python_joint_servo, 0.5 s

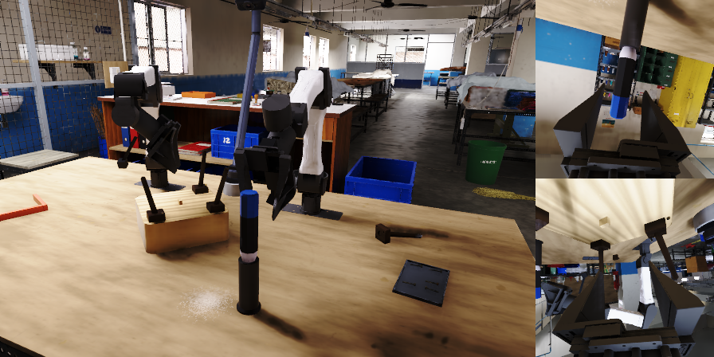R joints 31 19 75 79 40 -87, 331 -17 938, -34 69 -64, -87 -49 -7, 75. L joints -4 1 111 3 90 0, 535 332 944, 90 6 -44, -7 100 0, 62. Camera 1135 604 1220, -88 -37 -30, -39 92 2
right.servo_j([0.544, 0.340, 1.308, 1.386, 0.698, -1.519])
right.gripper.move(0.075)
left.servo_j([-0.065, 0.026, 1.939, 0.060, 1.576, 0.001])
left.gripper.move(0.062)

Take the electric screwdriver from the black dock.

left.servo_j([-0.065, 0.064, 1.916, 0.050, 1.579, 0.008])
left.gripper.move(0.050)
